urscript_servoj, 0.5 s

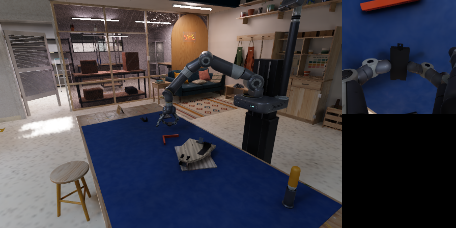R joints 34 59 -12 80 2 50 -29, 538 -421 70, -1 1 -100, 82 -58 -1, 29, tips 0 -27 158, 30 105 171, 0 25 160, -30 105 171. Torso joints 819. Base. Camera 1268 894 690, -46 -82 -33, -87 50 -2
servoj([0.5863, 1.0292, -0.2067, 1.4004, 0.0315, 0.8742, -0.5027])
rq_move(206)
set_thumb([0.000, -0.027, 0.158])
set_index([0.030, 0.105, 0.171])
set_middle([0.000, 0.025, 0.160])
set_ring([-0.030, 0.105, 0.171])
set_torso([0.819])
set_base([0.000, 0.000, 0.0000])

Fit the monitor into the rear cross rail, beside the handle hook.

servoj([0.4304, 0.9864, -0.1615, 1.4390, -0.0273, 0.8737, -0.5162])
rq_move(231)
set_thumb([0.000, -0.025, 0.157])
set_index([0.030, 0.106, 0.170])
set_middle([0.000, 0.022, 0.159])
set_ring([-0.030, 0.106, 0.171])
set_base([0.000, 0.000, -0.0004])
